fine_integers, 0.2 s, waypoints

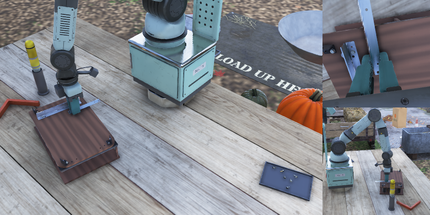R 374 -124 88, 0 -3 -100, 23 97 -3, 15. Camera 835 708 871, -56 -51 -66, -67 75 -1
37442,-12447,8839,-3646,-31198,529,1488

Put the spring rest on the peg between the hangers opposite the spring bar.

37443,-12446,9139,-3646,-31189,538,974
